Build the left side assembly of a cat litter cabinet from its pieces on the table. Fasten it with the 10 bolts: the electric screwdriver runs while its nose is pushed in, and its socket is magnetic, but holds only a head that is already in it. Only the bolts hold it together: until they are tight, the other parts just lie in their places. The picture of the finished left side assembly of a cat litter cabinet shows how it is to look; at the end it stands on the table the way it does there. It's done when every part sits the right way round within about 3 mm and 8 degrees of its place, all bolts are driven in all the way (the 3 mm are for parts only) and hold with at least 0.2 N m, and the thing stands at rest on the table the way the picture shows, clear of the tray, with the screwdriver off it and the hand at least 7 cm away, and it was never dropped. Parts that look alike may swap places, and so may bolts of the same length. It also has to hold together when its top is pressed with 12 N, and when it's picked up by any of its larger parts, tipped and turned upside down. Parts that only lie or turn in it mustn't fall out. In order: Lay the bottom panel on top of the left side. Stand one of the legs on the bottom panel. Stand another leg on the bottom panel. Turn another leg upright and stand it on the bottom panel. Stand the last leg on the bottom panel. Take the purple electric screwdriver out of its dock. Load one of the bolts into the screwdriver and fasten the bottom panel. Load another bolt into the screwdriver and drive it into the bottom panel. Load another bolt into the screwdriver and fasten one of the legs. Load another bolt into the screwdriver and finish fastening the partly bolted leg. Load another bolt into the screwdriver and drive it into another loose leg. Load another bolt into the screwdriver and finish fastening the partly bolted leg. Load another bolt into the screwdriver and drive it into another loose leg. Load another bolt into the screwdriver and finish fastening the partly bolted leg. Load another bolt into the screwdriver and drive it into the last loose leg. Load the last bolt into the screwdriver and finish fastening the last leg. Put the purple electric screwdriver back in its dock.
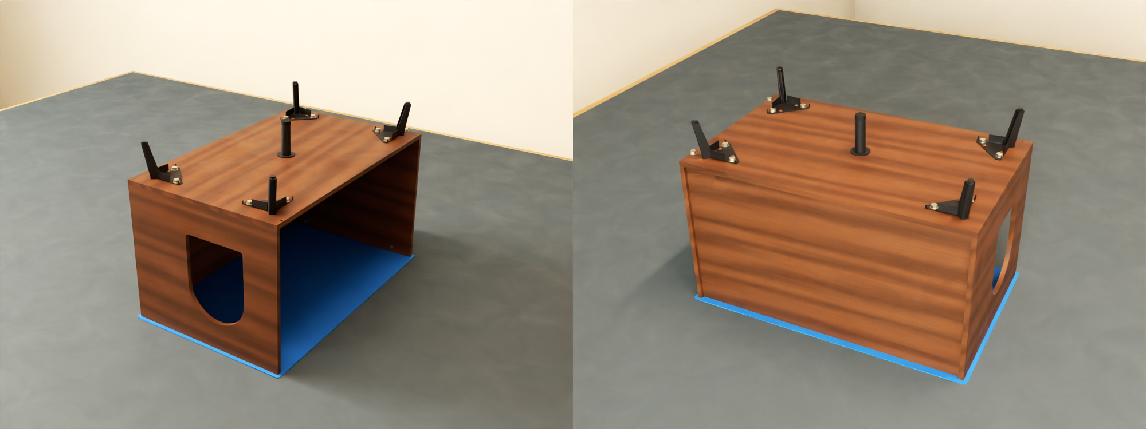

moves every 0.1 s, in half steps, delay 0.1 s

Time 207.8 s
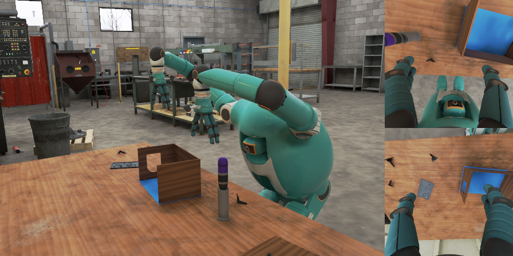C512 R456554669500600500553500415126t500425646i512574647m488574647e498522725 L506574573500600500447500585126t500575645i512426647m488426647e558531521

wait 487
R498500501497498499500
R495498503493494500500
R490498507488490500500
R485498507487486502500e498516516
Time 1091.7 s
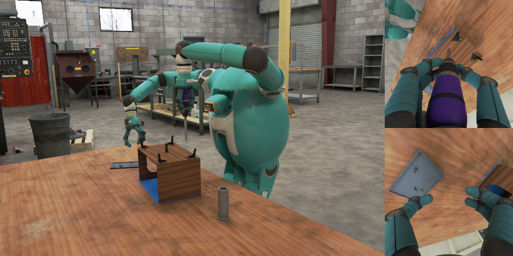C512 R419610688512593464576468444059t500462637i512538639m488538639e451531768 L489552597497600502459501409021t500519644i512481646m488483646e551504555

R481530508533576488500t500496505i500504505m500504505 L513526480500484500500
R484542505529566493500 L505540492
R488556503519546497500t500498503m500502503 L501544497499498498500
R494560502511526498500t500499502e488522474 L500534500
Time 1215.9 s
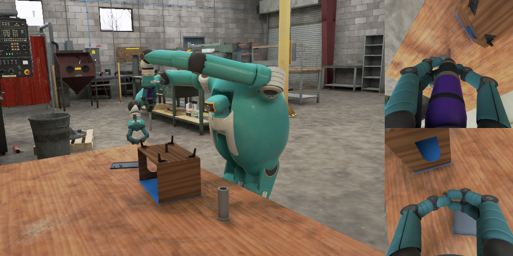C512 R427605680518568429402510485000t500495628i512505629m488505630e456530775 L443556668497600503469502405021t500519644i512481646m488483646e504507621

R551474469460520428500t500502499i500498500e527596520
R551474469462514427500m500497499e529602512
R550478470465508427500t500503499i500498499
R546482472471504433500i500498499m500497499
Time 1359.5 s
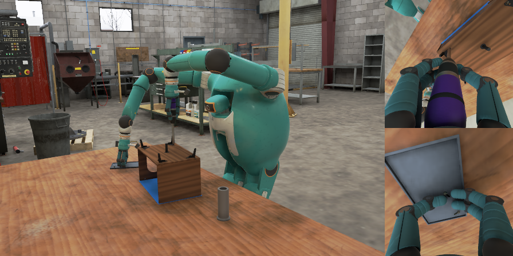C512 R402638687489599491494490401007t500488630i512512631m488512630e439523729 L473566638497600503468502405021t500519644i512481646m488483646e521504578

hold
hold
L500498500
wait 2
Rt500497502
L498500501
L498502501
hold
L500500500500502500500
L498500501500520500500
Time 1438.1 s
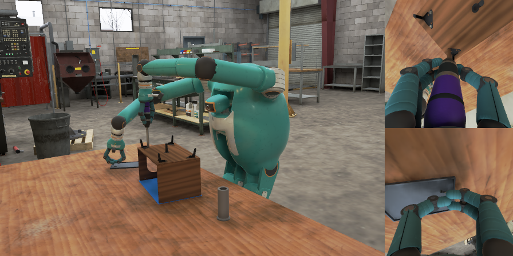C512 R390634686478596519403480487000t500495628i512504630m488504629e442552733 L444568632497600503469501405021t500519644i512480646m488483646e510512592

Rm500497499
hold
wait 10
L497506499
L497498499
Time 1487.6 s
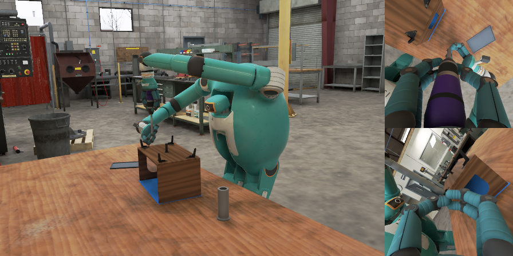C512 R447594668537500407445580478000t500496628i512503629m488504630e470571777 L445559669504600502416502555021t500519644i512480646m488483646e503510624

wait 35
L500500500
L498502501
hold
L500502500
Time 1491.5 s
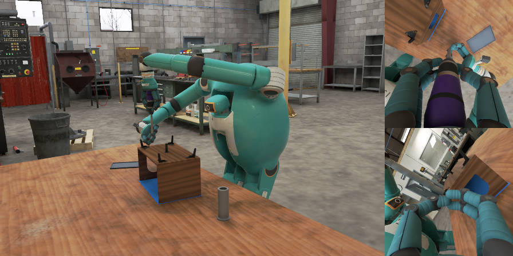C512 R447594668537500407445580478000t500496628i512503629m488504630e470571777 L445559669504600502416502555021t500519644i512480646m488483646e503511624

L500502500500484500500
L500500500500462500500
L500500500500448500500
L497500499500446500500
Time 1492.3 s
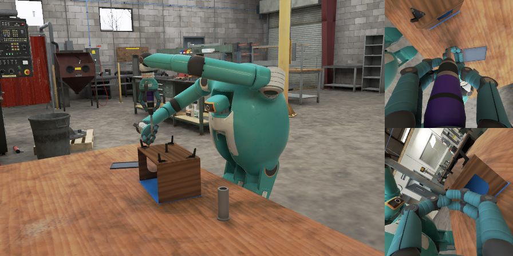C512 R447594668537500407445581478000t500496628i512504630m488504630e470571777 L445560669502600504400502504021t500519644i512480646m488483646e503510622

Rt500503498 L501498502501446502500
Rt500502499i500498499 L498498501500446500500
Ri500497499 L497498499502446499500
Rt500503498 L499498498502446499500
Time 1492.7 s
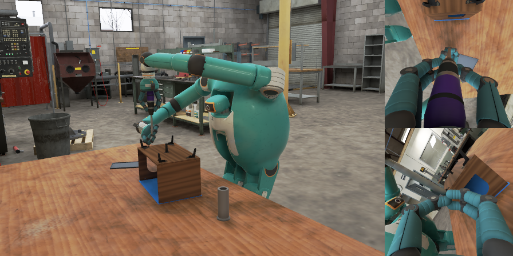C512 R447594668537500407445580478000t500496628i512504630m488504630e470571777 L445560669500600504407502464021t500519644i512480646m488483646e504509621

Rm500497498 L501498497500446500500
L502498499500446500500
Rt500502499i500498499m500498499 L502498499501446502500
L500498500501446502500
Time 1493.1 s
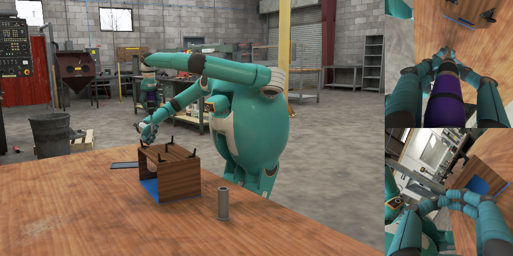C512 R447594668537500407445580478000t500496628i512503630m488504630e470571777 L445560668499600504428502430021t500520644i512481646m488483646e504508620

Rt500503498i500497499m500497499 L500500500502446499500
Ri500497498 L499500498502446499500
L500500500500460500500
Rt500502499i500498499m500498499
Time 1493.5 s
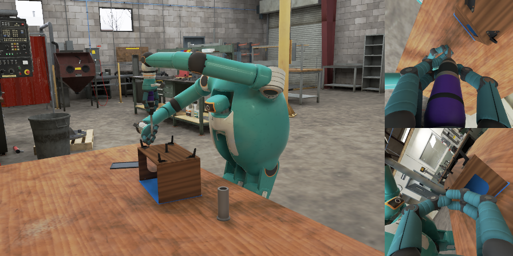C512 R447594668537500407445580478000t500496628i512503630m488504630e470571777 L445560668497600503462502408021t500520644i512481646m488483646e504506619

L500498500
L500496500
Rt500504498i500497498m500496498 L500494500
Rt500502499i500498499m500498499 L500494500
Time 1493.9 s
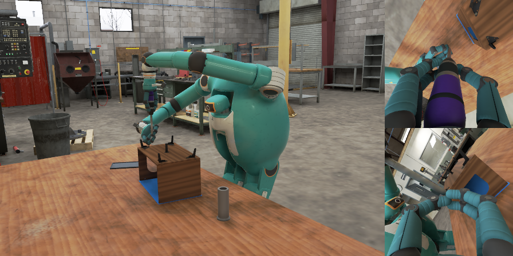C512 R447594668537500407445580478000t500496629i512503630m488504630e470571777 L445560668497600503469501405021t500520644i512481646m488483646e504506619

hold
hold
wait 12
L500496500
L500492500
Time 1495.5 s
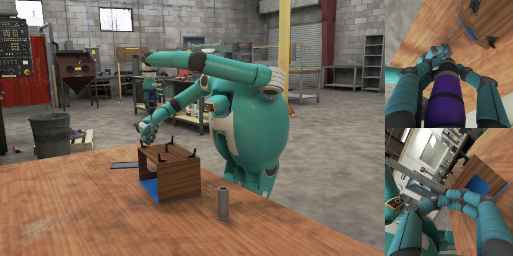C512 R447594668537500407445580478000t500496629i512503630m488504630e470571777 L445559668497600503468502405021t500519644i512480646m488483646e504506619

L500486500
L496484501
L491486501503500501500
L494490502
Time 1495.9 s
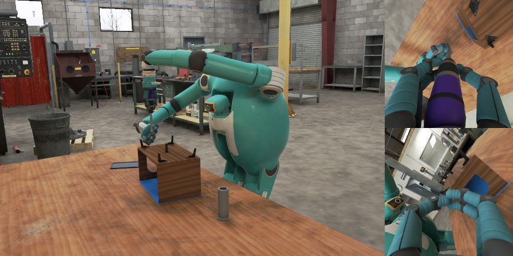C512 R447594668537500407445580478000t500496629i512503630m488504630e470571777 L444557668497600503468502405021t500519644i512480646m488483646e505505620

hold
L500498500
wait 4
Li500526488
hold
hold
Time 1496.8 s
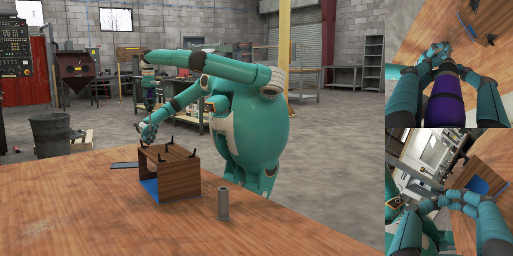C512 R447594668537500407445580478000t500496629i512503630m488504630e470571777 L443556668496600504468503405021t500519644i512481646m488483646e505505621

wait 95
R495500508
R490502521
R477504539505500508500
R466508551514500517500
R455516548526500533500
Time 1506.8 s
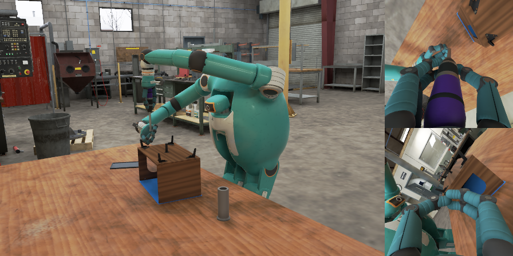C512 R444595672537502407443580480000t500496629i512503630m488504630e470569779 L443556668497600504468503405021t500519644i512481646m488483646e505505621

R447524537538498547500
R444526527546494556500
R443528523551490557500e461418492
R446528520552486554500
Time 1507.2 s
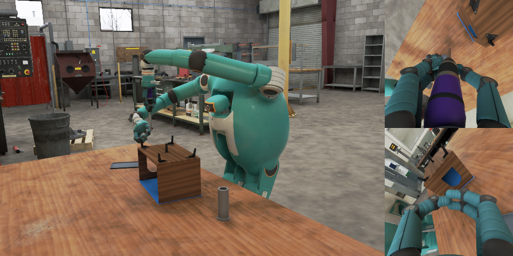C512 R433600681532537413421561496000t500496629i512503630m488504630e465556782 L443556668496600504468503405021t500519644i512481646m488483646e505505621

R450528518551482553500
R450530518552478550500
R448532519555476548500
R445532519558474546500
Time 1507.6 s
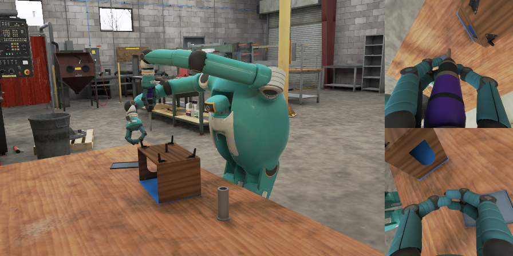C512 R422608685520576438403526501000t500496629i512503630m488504630e458544776 L443556668496600504468503405021t500519644i512481646m488483646e505505621

R447530518559472540500
R448532519559470536500
R450538518561470532500
R458546516551474524500
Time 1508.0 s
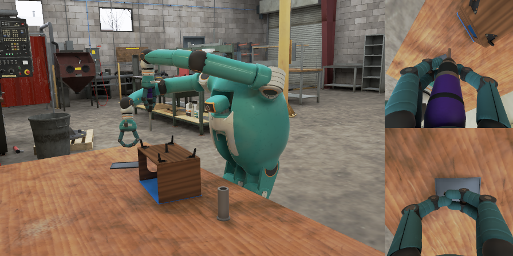C512 R410615690502597478401498485000t500496629i512503630m488504630e449542764 L443556668496600504468503405021t500519644i512481646m488483646e505505621

R470554510536482515500
R485562507520490509500
R497566502
R503558501
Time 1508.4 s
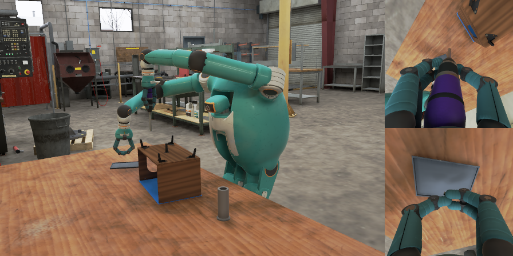C512 R403626693491599505405492470000t500496629i512503630m488504630e445547753 L443556668497600504468503405021t500519644i512481646m488483646e505505621

R502544499
R501530497
R502524499
R503516501t500500499i500501500m500500499
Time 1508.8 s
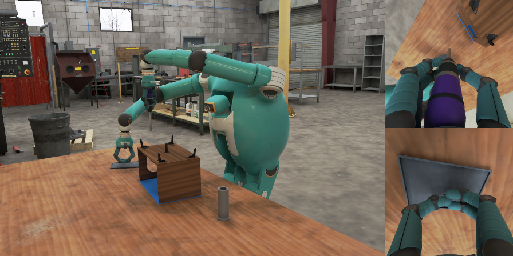C512 R403636693490599505405492470000t500496629i512503630m488504630e445553750 L443556668496600504468503405021t500519644i512481646m488483646e505505621

Rt500494500i500506500m500505500
Rt500489502i500511501m500510501
Rt500488502i500512501m500510501
Rt500492500
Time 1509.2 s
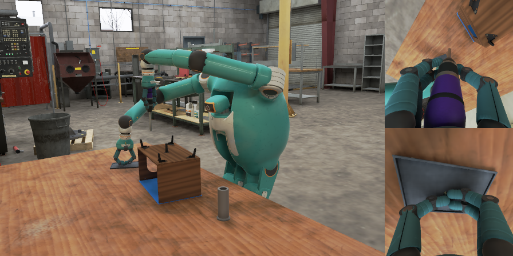C512 R403638693490599505405492470000t500491629i512507630m488508630e446554750 L443556668496600504468503405021t500519644i512481646m488483646e505505621

Ri500504500
hold
hold
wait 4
R500492500
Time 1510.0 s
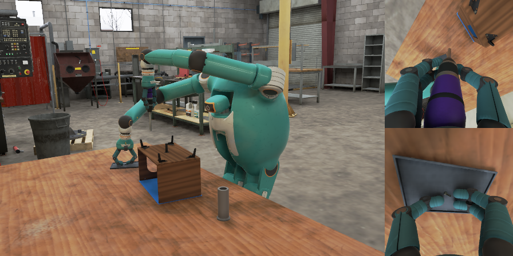C512 R403638693490599505405492470015t500483629i512515631m488515631e446554750 L443556668496600504468503405021t500519644i512481646m488483646e505505621

R500478500t500501500i500499500m500499499
R501458497
R502440499
R498430501t500501500m500499500
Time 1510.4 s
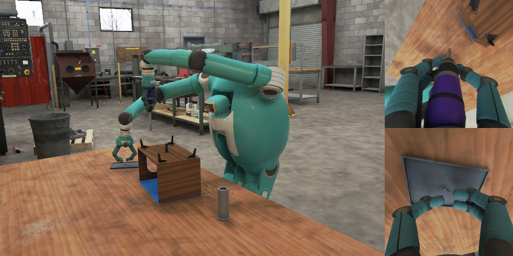C512 R403632693490599505405492470014t500484629i512515631m488514630e445551751 L443556668496600504468503405021t500519644i512481646m488483646e505505621

R498430501t500503499i500498499m500498499
R501440502t500504498i500497498m500497498
R500454500t500504498i500496498m500496498
R500474500t500503499m500497499
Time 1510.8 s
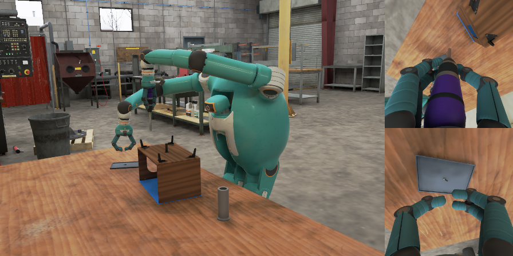C512 R403618694490599505405492470008t500487628i512513629m488512629e445544754 L443556668496600504468503405021t500520644i512481646m488483646e505505621

R500488500
Rt500502500i500498500m500498500
Rt500502500i500498500m500498500
Rt500502500i500498500m500498500
Rt500498502i500502502m500502502
Rt500497502m500503502
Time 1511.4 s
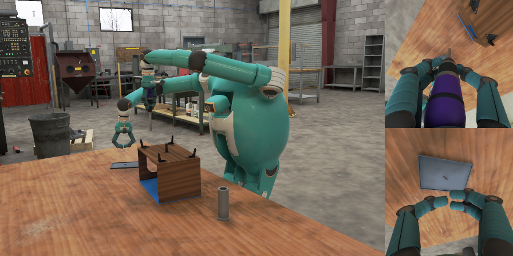C512 R403615694490599505405492470001t500491627i512509629m488508629e445542754 L443556668496600504468503405021t500519644i512481646m488483646e505505621

hold
hold
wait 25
R500508500502504499500
R500522500502510496500
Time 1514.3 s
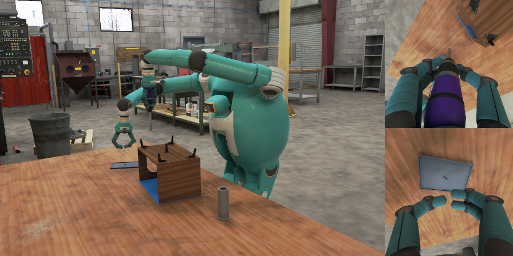C512 R403616694490599505405492470007t500488629i512511630m488511630e445542754 L443556668496600504468503405021t500520644i512481646m488483646e505505621

R500538500501510494500
R500548500499508496500
R500554500
R500556500
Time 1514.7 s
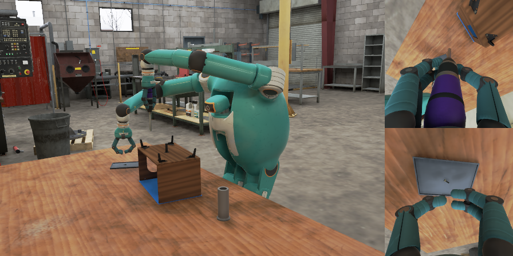C512 R403624694494600507403496476007t500488629i512511630m488511630e445546752 L443556668497600504468503405021t500519644i512481646m488483646e505505621

R501550502
R501536502500500500500
R501520502
R500508500
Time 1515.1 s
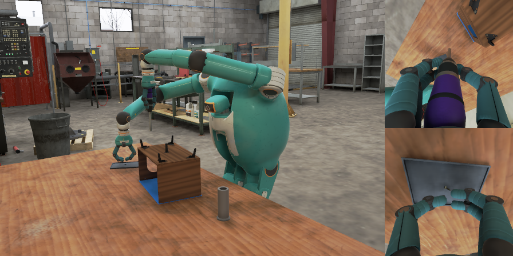C512 R403634694494600507403496476007t500488629i512511630m488511630e445551750 L443556668496600504468503405021t500520644i512481646m488483646e505505621

hold
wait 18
R502506499
R501514497
R499516498
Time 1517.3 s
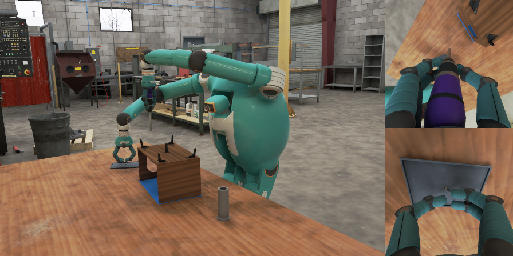C512 R403634694494600507403496476007t500488629i512511630m488511630e445552749 L443556668496600504468503405021t500519644i512481646m488483646e505505621

R499514498
R500512500
R501512502
R500508500
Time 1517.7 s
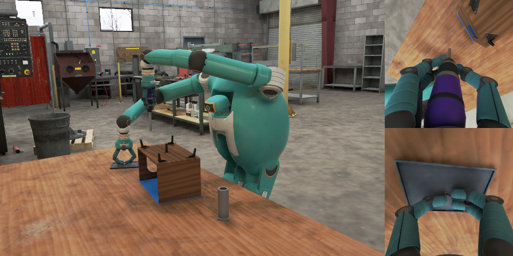C512 R403638693494600507403496476007t500488629i512511630m488511630e445554748 L443556668496600504468503405021t500519644i512481646m488483646e505505621

hold
hold
hold
hold
hold
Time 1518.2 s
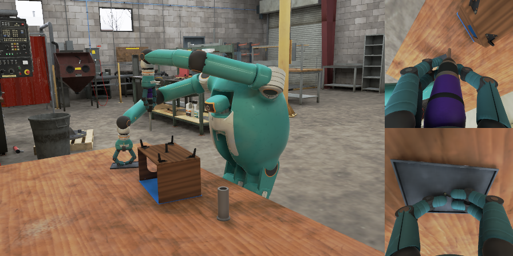C512 R403639693494600507403496476006t500488629i512511630m488511630e445554748 L443556668496600504468503405021t500520644i512481646m488483646e505505621

Rt500499501i500501501
hold
Rt500500501i500500501
Rt500501500m500499500
Rt500503499i500498499m500498499
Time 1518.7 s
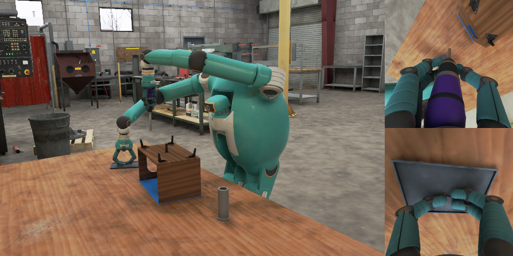C512 R403638693494600507403496476006t500488629i512511630m488511630e445554748 L443556668496600504468503405021t500520644i512481646m488483646e505505621

Rt500505497i500497498m500496498
Ri500496498
Rm500497499
Rt500502500i500498500
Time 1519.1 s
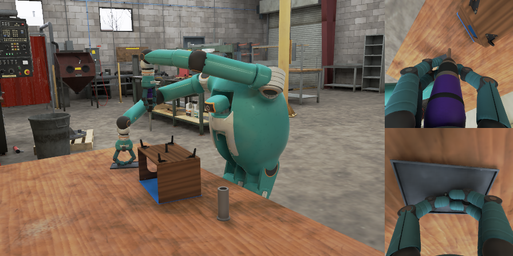C512 R403639693494600507403496476000t500492627i512508629m488508629e445554748 L443556668497600504468503405021t500520644i512481646m488483646e505505621

hold
Rt500502500i500499500m500499500
Ri500498500m500498500
Rt500502500
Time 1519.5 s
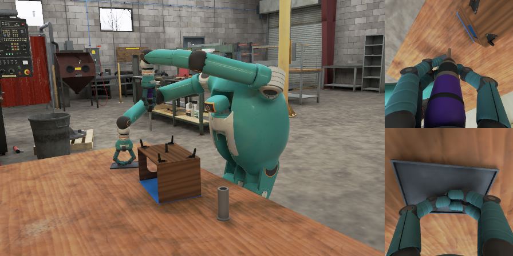C512 R403639693494600507403496476000t500494627i512507629m488506629e445554748 L443556668496600504468503405021t500519644i512481646m488483646e505505621

R502498499m500498500
Rt500500501i500500501m500500501
R500496500i500499500
R500494500m500499500
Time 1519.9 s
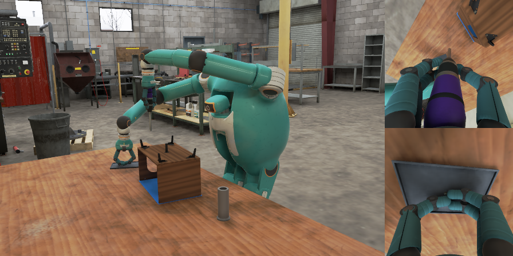C512 R403638693494600507403496476000t500494628i512506629m488506629e445554748 L443556668496600504468503405021t500519644i512481646m488483646e505505621

R500490500t500501500
R500486500i500499500
R500482500
R500480500
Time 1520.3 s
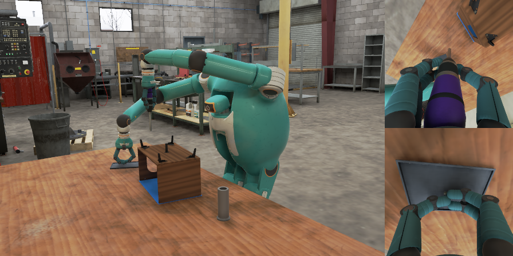C512 R403636693494600507403496476000t500495628i512505629m488505629e445553748 L443556668496600504468503405021t500519644i512481646m488483646e505505621

R500486500
R500494500m500499500
hold
hold
Ri500499500
